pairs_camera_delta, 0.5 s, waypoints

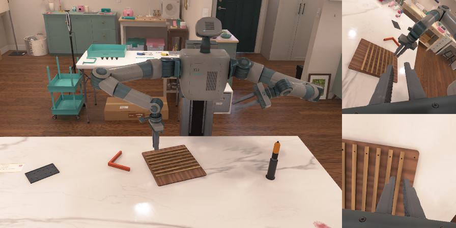R -88 187 1744, -2 89 45, -36 -43 83, 17. L 341 -43 1601, -92 36 15, -30 -90 32, 24. Base. Camera 1775, 3 -89 -45

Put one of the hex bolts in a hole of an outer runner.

R: position x=+2 y=-61 z=-31 | L: position x=+0 y=+0 z=+0 | base forward=+0 left=+0 turn_left=+0.0
